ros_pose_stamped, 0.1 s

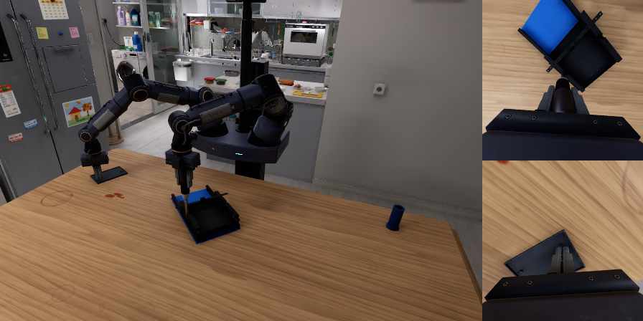R 463 -552 16, 0 0 -100, 67 -74 0, 2. L 577 10 190, 1 0 -100, 1 100 0, 32. Base. Camera 1300 501 723, -83 -32 -46, -37 93 3
right_pose: {position: {x: 0.4627, y: -0.5517, z: 0.0163}, orientation: {x: 0.933, y: 0.359, z: 0.003, w: 0.000}}
right_gripper: {position: 0.0016}
left_pose: {position: {x: 0.5773, y: 0.0098, z: 0.1902}, orientation: {x: 0.004, y: 1.000, z: 0.000, w: 0.003}}
left_gripper: {position: 0.0318}
base: {forward: 0.0000, left: 0.0000, turn_left: 0.000}

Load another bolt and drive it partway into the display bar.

right_pose: {position: {x: 0.4628, y: -0.5517, z: 0.0161}, orientation: {x: 0.933, y: 0.359, z: 0.003, w: 0.000}}
right_gripper: {position: 0.0002}
left_pose: {position: {x: 0.5766, y: 0.0097, z: 0.1858}, orientation: {x: 0.004, y: 1.000, z: -0.002, w: 0.000}}
left_gripper: {position: 0.0218}
